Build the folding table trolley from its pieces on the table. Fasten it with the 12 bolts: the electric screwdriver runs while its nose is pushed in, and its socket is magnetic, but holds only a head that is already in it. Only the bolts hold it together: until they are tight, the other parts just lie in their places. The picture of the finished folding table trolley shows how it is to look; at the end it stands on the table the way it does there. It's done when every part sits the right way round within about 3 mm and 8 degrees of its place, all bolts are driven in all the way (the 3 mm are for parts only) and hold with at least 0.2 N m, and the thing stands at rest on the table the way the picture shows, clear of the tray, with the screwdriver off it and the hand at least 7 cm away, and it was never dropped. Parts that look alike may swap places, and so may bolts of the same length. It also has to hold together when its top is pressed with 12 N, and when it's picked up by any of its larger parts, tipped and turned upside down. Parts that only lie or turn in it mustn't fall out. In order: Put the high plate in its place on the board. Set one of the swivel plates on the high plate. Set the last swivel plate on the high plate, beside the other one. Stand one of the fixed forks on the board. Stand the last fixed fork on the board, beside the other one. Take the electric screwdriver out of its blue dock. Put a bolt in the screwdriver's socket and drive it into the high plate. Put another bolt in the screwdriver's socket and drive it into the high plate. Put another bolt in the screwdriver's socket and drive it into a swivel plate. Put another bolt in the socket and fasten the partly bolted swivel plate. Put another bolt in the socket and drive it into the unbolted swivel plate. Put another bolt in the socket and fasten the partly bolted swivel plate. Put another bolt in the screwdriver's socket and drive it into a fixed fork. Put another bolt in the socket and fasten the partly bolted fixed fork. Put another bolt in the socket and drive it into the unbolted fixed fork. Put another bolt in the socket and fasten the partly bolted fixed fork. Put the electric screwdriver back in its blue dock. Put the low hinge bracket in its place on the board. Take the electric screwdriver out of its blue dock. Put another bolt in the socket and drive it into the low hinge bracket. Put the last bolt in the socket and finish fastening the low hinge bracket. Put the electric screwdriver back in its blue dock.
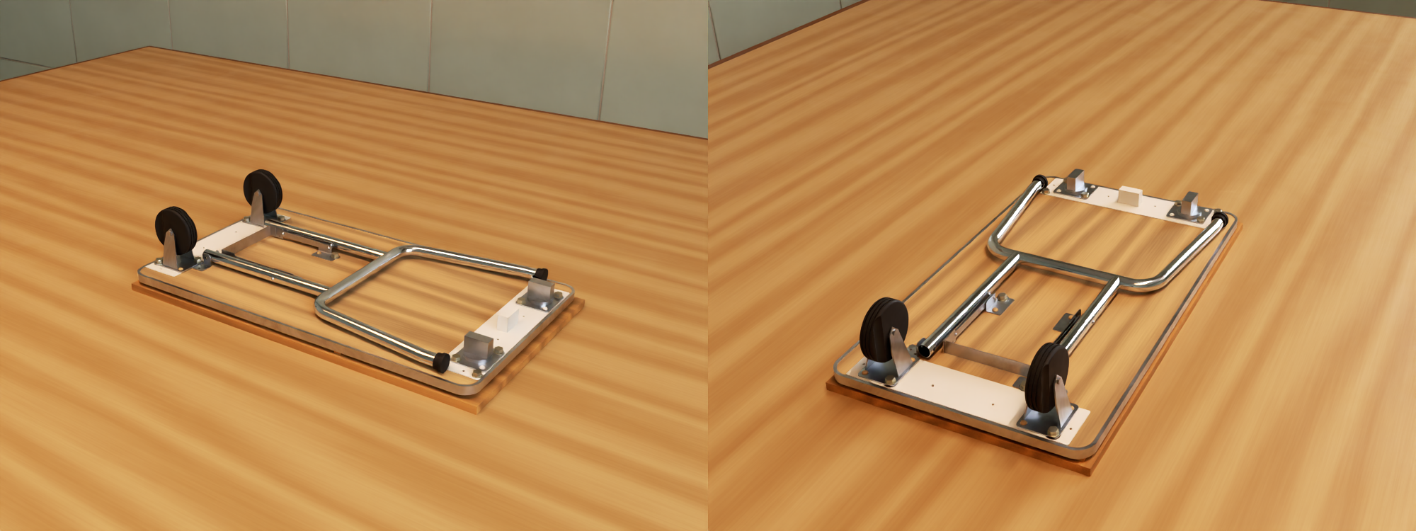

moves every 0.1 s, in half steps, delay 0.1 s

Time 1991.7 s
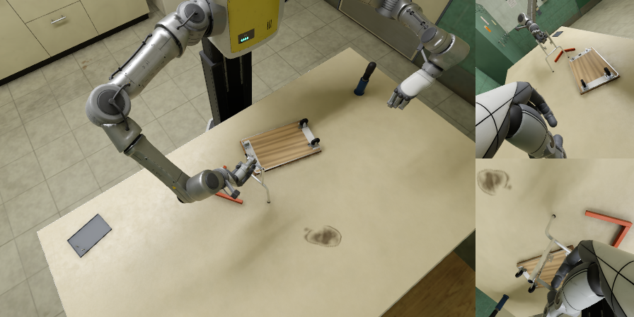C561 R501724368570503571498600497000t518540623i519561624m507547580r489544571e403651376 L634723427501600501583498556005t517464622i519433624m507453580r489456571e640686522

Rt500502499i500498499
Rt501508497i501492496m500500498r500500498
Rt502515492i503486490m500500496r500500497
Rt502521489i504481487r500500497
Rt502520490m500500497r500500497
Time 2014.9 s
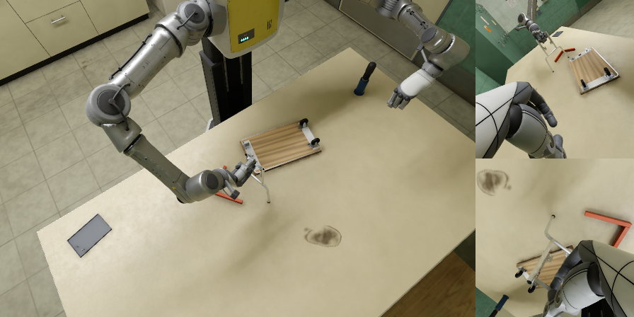C561 R501724368570504571498600497000t518542622i519557624m507547580r489543571e403651376 L634723427501600501583498556005t517464622i519433624m507453580r489456571e640686522

Rt503522489i504483488r500500497
Rt502521489m500500497r500500497
Rt503522489i504483489m500500497r500500497
Rt503522489m500500497r500500497
Rt503522489m500500497r500501497
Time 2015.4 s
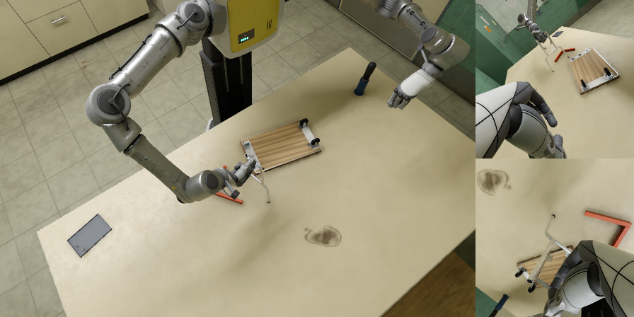C561 R501724368570503571498600497000t519544622i520555622m507547575r489543567e403651376 L634723427501600501583499556005t517464622i519433624m507453580r489456571e640686522

Rt503522489m500500497r500501497
Rt503522489m500500497r500501497
Rt503522489m500500497r500501497
Rt503522489m500501497
Rt503522489r500501498
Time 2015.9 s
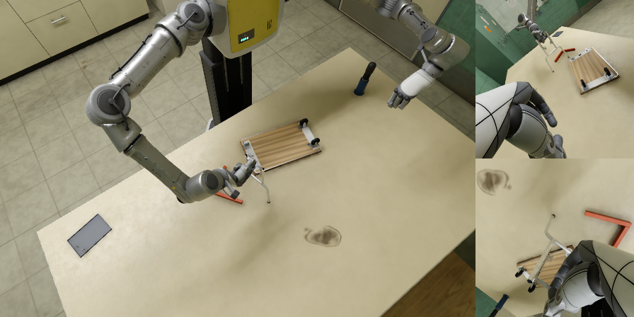C561 R501724368570503571498600497000t519544622i520555622m507547570r489545562e403651376 L634723427501600501583499556005t517464622i519433624m507453580r489456571e640686522

Rt503522489r500502499
Rt503522489
Rt503522489m500501500
Rt503522489
Rt503522489
Rt503522489
Rt503522489
Rt503522489
Rt503522488
Rt503522488
Rt503522488
Rt503522489
Rt503522489
Rt503522489
Rt503522488
Rt503522488
Rt503522488
Rt503522489
Rt503522489
Rt503522489
Rt503522488
Rt503522488
Rt503522489
Rt503522489i504483490
Rt502522489
Rt503522488
Rt503522488i504483489
Rt503522488
Rt503522488
Rt503522488
Rt503522488
Rt503522488
Rt503522488
Rt503522488
Rt503522488
Rt503522488
Rt503522488
Rt503522488
Rt503522488
Rt503522488
Rt503522488
Rt503522488
Rt503522488
Rt503522488
Rt503522488
Rt503522488
Rt503522488
Rt503522488
Rt503522488
Rt503522488
Rt503522488
Rt503522488
Rt502522488
Rt502522488
Rt502522488
Rt502522488
Rt502522488
Rt502522488
Rt502522488
Rt502522488
Rt502522488
Rt502522488
Rt502522488
Rt502522488
Rt502522488
Rt502522488
Rt502522488
Rt502522488
Rt502522488
Rt502522488
Rt502522488
Rt502522488
Rt502522488
Rt502522488
Rt502522488
Rt502522488
Rt502522488
Rt502522488
Rt502522488
Rt502522488
Rt502522488
Rt502522488
Rt502522488
Rt502522488
R499496502t502522488
R499490502t502522488
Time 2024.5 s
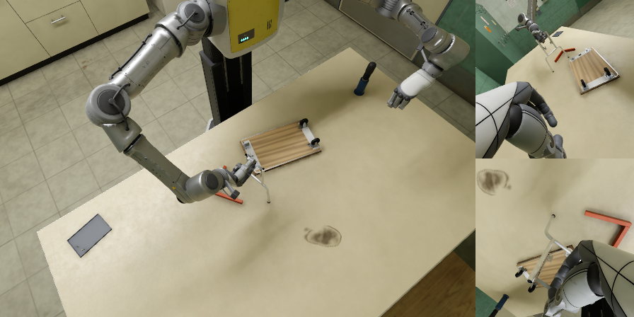C561 R501724368570503571498600497000t519544622i520555623m507549568r489547560e403651376 L634723427501600501583499556005t517464622i519433624m507453580r489456571e640686522

R499484502t502522488
R500480504t502522488
R500476504t502522488
R499474502t502522488
R499476502t502522488
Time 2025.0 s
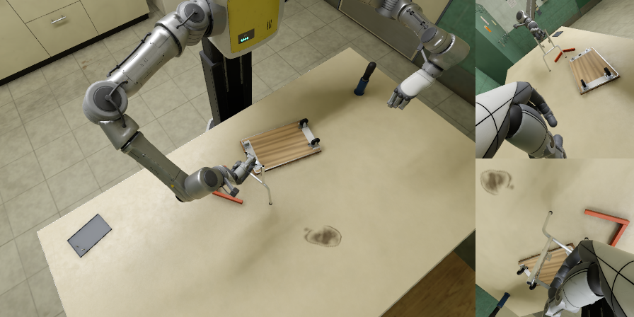C561 R501719368570504571498600497000t519545622i520555623m507549568r489547560e402649377 L634723427501600501583498556005t517464622i519433624m507453580r489456571e640686522

R499478502t502522488
R499484502t502522488
R501488503t502522488
Rt502522488
Rt502522488
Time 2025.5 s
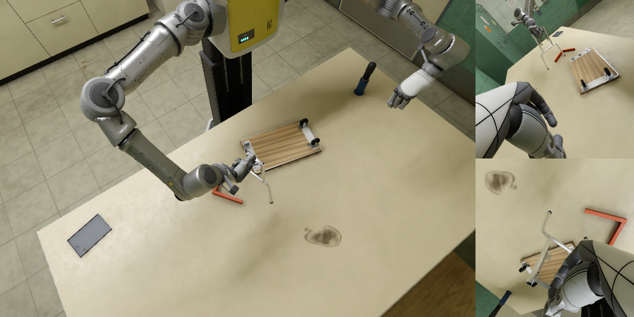C561 R501715368570504571498600497000t519545622i520555623m507549568r489547560e401646378 L634723427501600501583498556005t517464622i519433624m507453580r489456571e640686522

Rt502522488
Rt502522488
Rt502522488
Rt502522488
Rt502522488
Rt502522488
Rt502522488
Rt502522488
Rt502522488
Rt502522488
Rt502522488
Rt502522488
Rt502522488
Rt502522488
Rt502522488
Rt502522488
Rt502522488
Rt502522488
Rt502522488
Rt502522488
Rt502522488
Rt502522488
Rt502522488
Rt502522488
Rt502522488
Rt502522488
Rt502522488
Rt502522488
Rt502522488
Rt502522488
Rt502522488
Rt502522488
Rt502522488
Rt502522488
Rt502522488
Rt502522488
Rt502522488
Rt502522488
Rt502522488
Rt502522488
Rt502522488
Rt502522488
Rt502522488
Rt502522488
Rt502522488
Rt502522488
Rt502522488
Rt502522488
Rt502522488
Rt502522488
Rt502522488
Rt502522489
Rt502522489
Rt502522489
Rt502521488
Rt502521488
Rt502521488
Rt502521489
Rt502521489
Rt502521489
Rt502521488
Rt502521488
Rt502521488
Rt502521489
Rt502521489
Rt502521489
Rt502521488
Rt502521488
Rt502521488
Rt501521489
Rt501521489
Rt501521489
Rt501521488
R501492503t501521488
R503472507499502502500t501521488
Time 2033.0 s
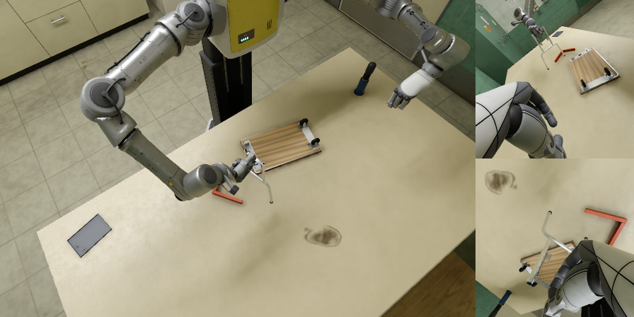C561 R501715368570503571498600497000t519545622i520556623m507549568r489547560e401646378 L634723427501600501583498556005t517464622i519433624m507453580r489456571e640686522

R508454517496506507500t501521489e495464508
R518446538489510514500t501521489
R531450560482516521500t501521489
R541462574479518525500t501521488
R546474580481518526500t501521488
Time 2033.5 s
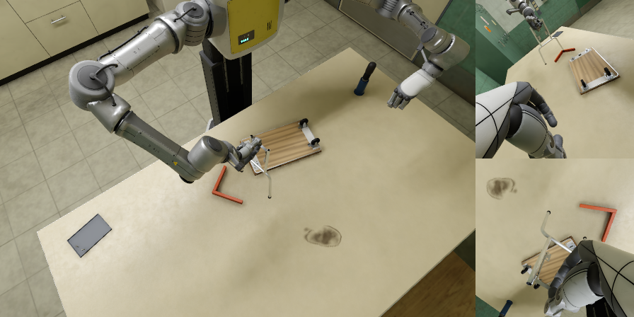C561 R507705377575519563485598488000t519545622i520556623m507549568r489547560e398636381 L634723427501600501583498556005t517464622i519433624m507453580r489456571e640686522

R548486581483518527500t501521489
R550494582483520530500t501521489e574446469
R552498583485520531500t501521489
R553502584485518531500t501521489
R550510582488518530500t501521489
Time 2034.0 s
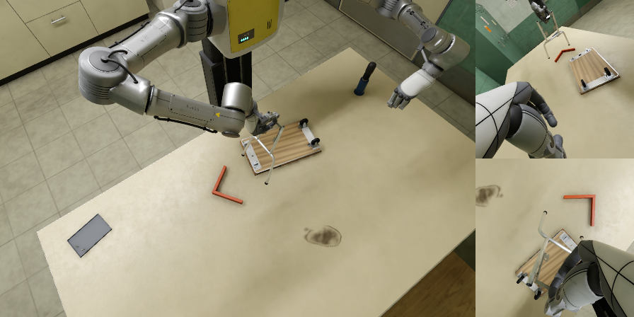C561 R520703399576547544458588478000t519545622i520555623m507549568r489547560e413623376 L634723427501600501583498556005t517464622i519433624m507453580r489456571e640686522

R548516578488520530500t501521489e671438481
R543526570489518529500t501521489
R539532561490516527500t501521489
R529538547493514522500t501521489
R517542532496510517500t501521489e606504513
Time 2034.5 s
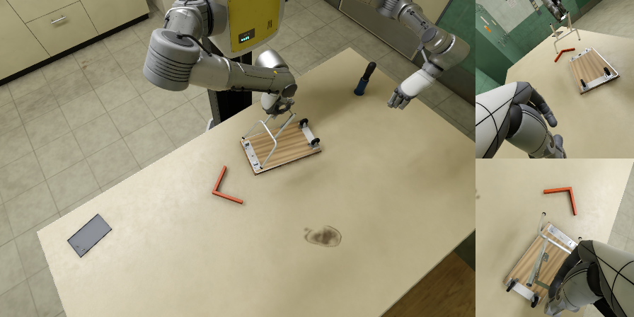C561 R533711416567570526434572478000t519545622i520555623m507549568r489547560e456609373 L635723427501600501583499556005t517464622i519433624m507453580r489456571e640686522

R506542516498506511500t501521489
R500536507t501521489
R495530504t501521489
R493522503t501521489
Rt501521489
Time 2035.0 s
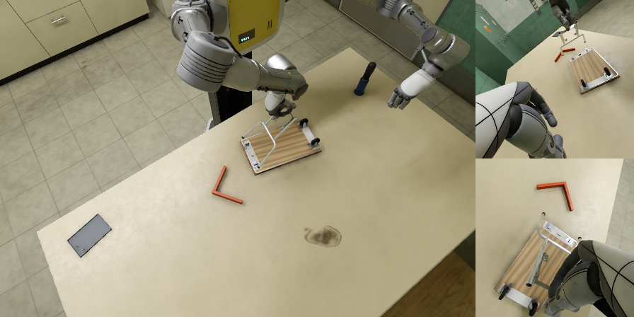C561 R534722420563574523429567480000t519545622i520555623m507549568r489547560e474612374 L635723427501600501583499556005t517464622i519433624m507453580r489456571e640686522

R499500502t501521489
Rt501521489
R497498501t501521489
Rt501521489i504483488
Rt501521489
Rt501521489
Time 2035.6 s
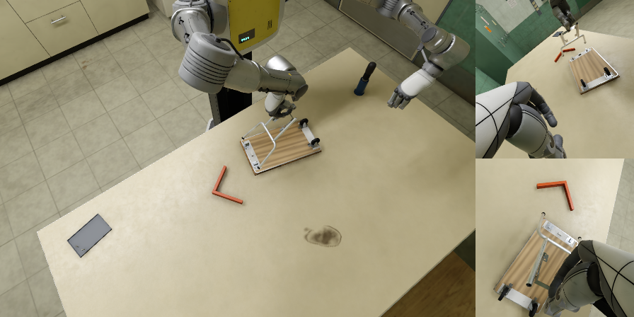C561 R534722420563574523429567480000t519545622i520555622m507549568r489547560e475613374 L635723427501600501583499556005t517464622i519433624m507453580r489456571e640686522

Rt501521489
Rt501521489
Rt501521489
Rt501521489
Rt501521489
Rt501521489
Rt501521489
Rt501521489
Rt501521489
Rt501521489
Rt501521489
Rt501521489
Rt501521489
Rt501521489
Rt501521489
Rt501521489
Rt501521489
Rt501521489
Rt501521489
Rt501521489
Rt501521489
Rt501521489
Rt501521489
Rt501521489
Rt501521489
Rt501521489
Rt501521489
Rt501521489
Rt501521489
Rt500521489
Rt500521489
Rt500521489
Rt500521489
Rt500521489
Rt500521489
Rt500521489
Rt500521489
Rt500521489
Rt500521489
Rt500521489
Rt500521489
Rt500521489
Rt500521489
Rt500521489
Rt500521489
Rt500521489
Rt500521489
Rt500521489
Rt500521489
Rt500521489
Rt500521489
Rt500521489
Rt500521489
Rt500521489i504482488
Rt500521489
Rt500521489
Rt500521489
Rt500521489
Rt500521489
Rt500521489
Rt500521489
Rt500521489
Rt500521489
Rt500521489
Rt500521489
Rt500521489
Rt500521489
Rt500521489
Rt500521489
Rt500521489
Rt500521489
Rt500521490
Rt500521490
Rt500521489
Rt500520489
Rt500520489
Rt500520490
Rt500521490
Rt500521490
Rt500520490
Rt500520489
Rt500520489
Rt500520490
Rt500520490
Rt500520490
Rt500520490
Rt500520490
Rt500520490
Rt500520490
Rt500520490
Rt500520490
Rt500520490
Rt500520490
Rt500520490
Rt500520489
Rt500520489
Rt500520490
Rt500520490
Rt500520490
Rt500520490
Rt500520490
Rt500520490
Rt500520489
Rt500520489
Rt500520490
Rt500520490
Rt500520490
R497502501t500520489
R501508503500502500500t500520489
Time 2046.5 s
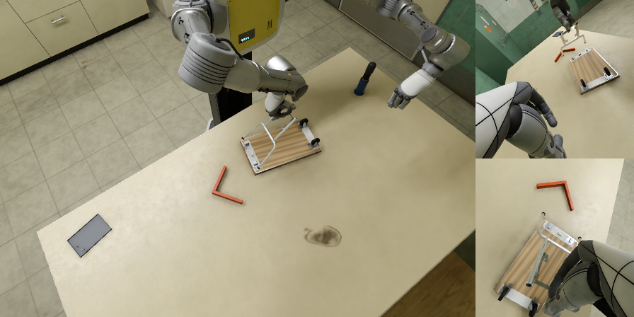C561 R534722420563574523429567480000t519545622i520555623m507549568r489547560e475613374 L635723427501600501583499556005t517464622i519433624m507453580r489456571e640686522

R502512504502502501500t500520490
R504514505502502501500t500520490
R504516505502502501500t500520490
R502516504t500520489
R502514504500502500500t500520489
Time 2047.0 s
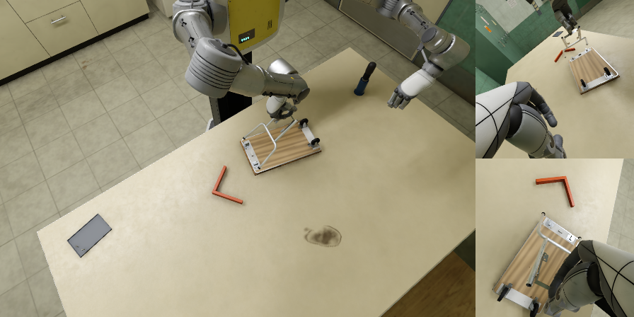C561 R536726421563574523428567483000t519545622i520555623m507549568r489547560e478616373 L635723427501600501583499556005t517464622i519433624m507453580r489456571e640686522

R502514504502504501500t500520490
R502514504t500520490
R503514502502502501500t500520490
R503514502t500520489
R502514504502502501500t499520489
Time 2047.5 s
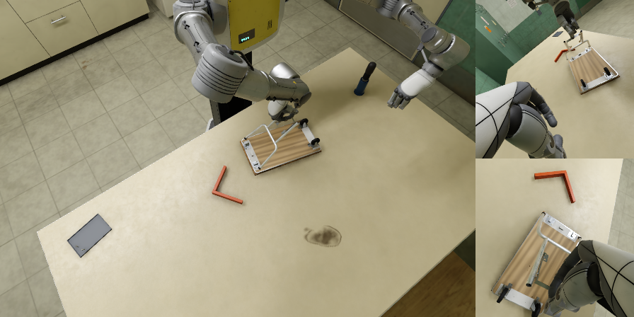C561 R538731421563574523427567485000t519545622i520555623m507549568r489547560e481620373 L635723427501600501583499556005t517464622i519433624m507453580r489456571e640686522

R501512503t499520489
R499506502500502500500t499520490
Rt499520490
Rt499520490
Rt499520489
Rt499520489i504482487
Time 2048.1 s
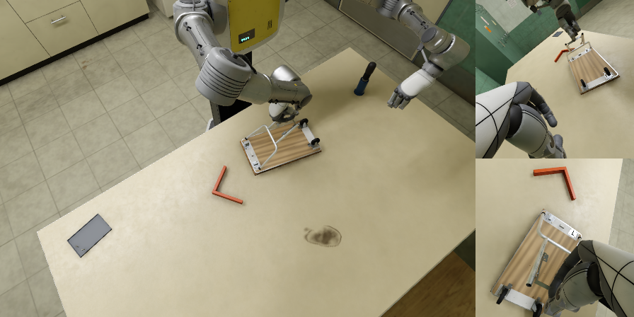C561 R539733422563574522427567487000t519545622i520555622m507549568r489547560e483623373 L635723427501600501583499556005t517464622i519433624m507453580r489456571e640686522

Rt499520489
Rt499520490
Rt499520490
Rt499520490
Rt499520490
Rt499520490
Rt499520490
Rt499520490
Rt499520490
Rt499520490
Rt499520490
Rt499520490
Rt499520490
Rt499520490
Rt499520490
Rt499520490
Rt499520490
Rt499520490
Rt499520490
Rt499520490
Rt499520490
Rt499520490
Rt499520490
Rt499520490
Rt499520490
Rt499520490
Rt499520490
Rt499520490
Rt499520490
Rt499520490
Rt499520490
Rt499520490
Rt499520490
Rt499520490
Rt499520490
Rt499520490
Rt499520490
Rt499520490
Rt499520490
Rt499520490
Rt499520490
Rt499520490
Rt499520490
Rt499520490
Rt499520490
Rt499520490
Rt499520490
Rt499520490
Rt499520490
Rt499520490
Rt499520490
Rt499520490
Rt499520490
Rt499520490
Rt499520490
Rt499520490
Rt499520490
Rt499520490
Rt499520490
Rt499520490
Rt499520490
Rt499520490
Rt499520490
Rt499520490
Rt499520490
R496502500t499520490
R496504500t499520490
R497504501t499520490
R497504501t499520490
R497504501t499520490
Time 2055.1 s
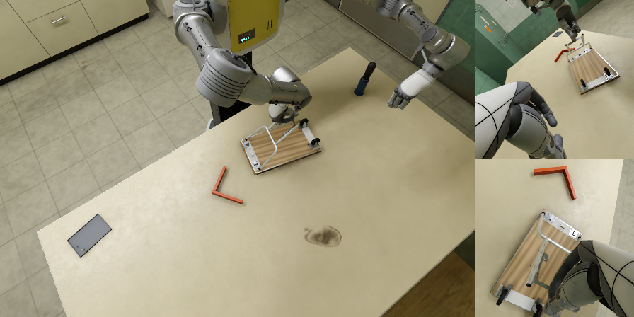C561 R538734421563574522427567487000t519545622i520555622m507549568r489547560e483623372 L635723427501600501583499556005t517464622i519433624m507453580r489456571e640686522

R497504501t499520490
R496504502t499520490
R496504502t499520490
Rt499520490
Rt499520490
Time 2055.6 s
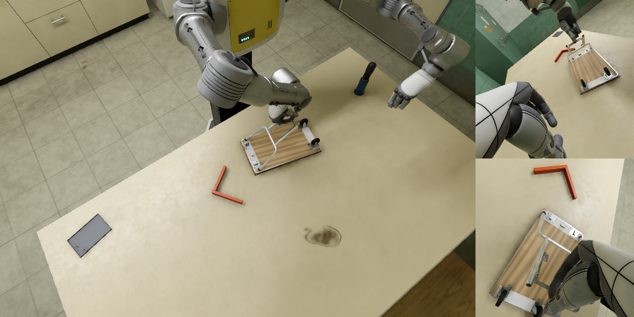C561 R538736421563574522427567487000t519545622i520555622m507549568r489547560e483624372 L635723427501600501583499556005t517464622i519433624m507453580r489456571e640686522

Rt499520490
Rt499520490
Rt499520490
Rt499520490
Rt499520490
Rt499520490
Rt499520490
Rt499520490
Rt499520490
Rt499520490
Rt499520490
Rt499520490
Rt499520490
Rt499520490
Rt499520490
Rt499520490
Rt499520490
Rt499520490
Rt499520490
Rt499520490
Rt499520490
Rt499520490
Rt499520490
Rt499520490
Rt499520490
Rt499520490
Rt499520490
Rt499520490
Rt499520490
Rt499520490
Rt499520490
Rt499520490
Rt499520490
Rt499520490
Rt499520490
Rt499520490
Rt499520490
Rt499520490
Rt499520490
Rt499520490
Rt499520490
Rt499520490
Rt499520490
Rt499520490
Rt499520490
Rt499520490
Rt499520490
Rt499520490
Rt499520490
Rt499520490
Rt499520490
Rt499520490
Rt499520490
Rt499520490
Rt499520490
Rt499520490
Rt499520490
Rt499520490
Rt499520490
Rt499520490
Rt499520490
Rt499520490
Rt499520490
Rt499520490
Rt499520490
Rt499520490
Rt499520490
Rt499520490
Rt498517492i503484489
Rt498513494i503487492
Rt497510496i502490494
Rt497508496i502492495
Rt497507497i501494496
Rt497506498i499496497
R499500502t497505498i499496498
R508508505500500504500t497505498
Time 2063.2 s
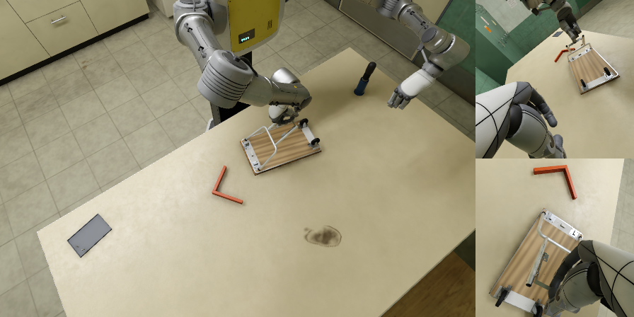C561 R538735421563574522426566487000t519544622i520556622m507549568r489547560e483624372 L635723427501600501583499556005t517464622i519433624m507453580r489456571e640686522

R520516510499502509500t498504498i501496498
R527528513497504512500t498504499i501496498r500499500e557522518
R532536513495504516500t498504499m500499501r500499501
R535544515493502522500t498504499
R535550515491502525500t498504498
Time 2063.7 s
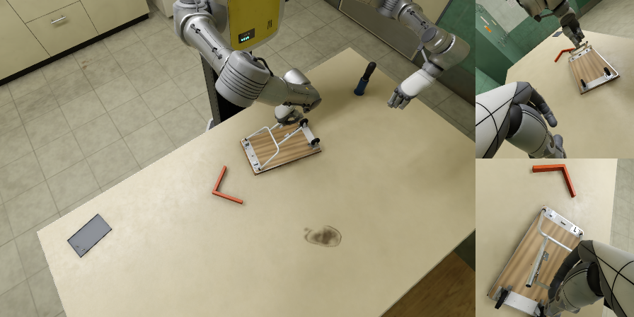C561 R544742424556581519420559487000t519544623i520556623m507549568r489546560e495629376 L635723427501600501583499556005t517464622i519433624m507453580r489456571e640685522

R532552513490502527500t498504498i500497498r500500501
R527552513490502527500t498504498m499500501
R523552512490500527500t498504498
R520552510488500526500t498504499
R517550506489500524500t498504499m500500501
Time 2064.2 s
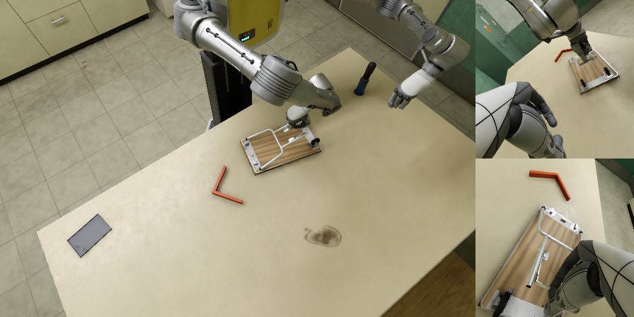C561 R553757427533594512408535484000t519544622i520557623m507548569r489546562e516644387 L635723427501600501583499556005t517464622i519433624m507453580r489456571e640685522

R515548507490500522500t498504499
R510542506491500518500t498504498
R507536504492500516500t498504498
R503530502494500513500t498503498r500499501
R501526503495500511500t498503499
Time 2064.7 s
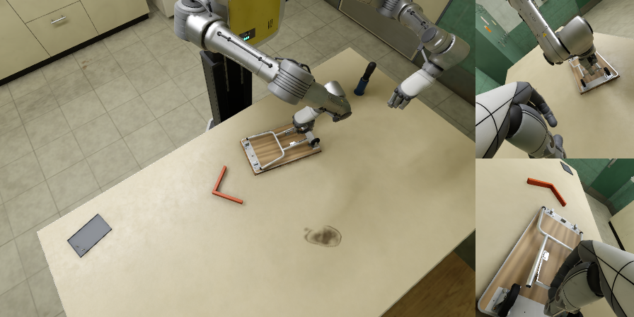C561 R556769428512599504403513482000t519544622i520557623m507548570r489546562e527659399 L635723427501600501583499556005t517464622i519433624m507453580r489456571e640685522

R501520503495500508500t498503499e507542519
R501514503496500507500t498504499
R499508502t498504499
Rt498504499
Rt498504499
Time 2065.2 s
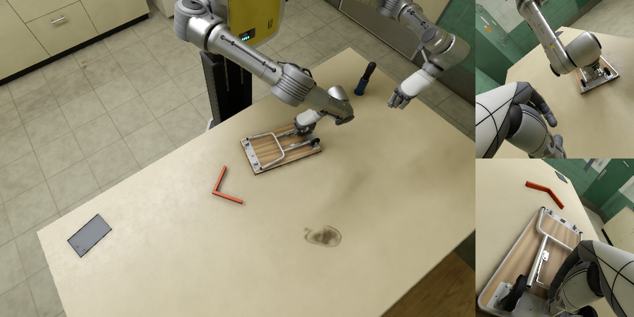C561 R557775428504600501402504482000t519544622i520557623m507548570r489545563e529667404 L635723427501600501583499556005t517464622i519433624m507453580r489456571e640685522

Rt498504498
Rt498504498
Rt498504498
Rt498504499
Rt498504499
Rt498504499
Rt498504498
Rt498504498
Rt498504498
Rt498504499
Rt498504499
Rt498504499
Rt498504498
Rt498504498
Rt498504498
Rt498504499
Rt498504499
Rt498504499
Rt498504498
Rt498504498
Rt498504498
Rt498504499
Rt498504499
Rt498504499
Rt498504498
Rt498504498
Rt498504498
Rt498504499
Rt498504499
Rt498504499
Rt498504498
Rt498504498
Rt498504498
Rt498504498
Rt498504499
Rt498504499
Rt498504499
Rt498504498
Rt498504498
Rt498504498
Rt498504498
Rt498504498i501497499
Rt498504499
Rt498504499
Rt498504498
Rt498504498i500496498
Rt498504498
Rt498504498
Rt498504498
Rt498504498
Rt498504499
Rt498504499
Rt498504499
Rt498504498
Rt498504498
Rt498504498
Rt498504498
Rt498504498
Rt498504498
Rt498504499
Rt498504499
Rt498504499
Rt498504498
Rt498504498
Rt498504498
Rt498504498
Rt498504498
R497500501t498504499
R496504500t498504499
R497504501t498504499
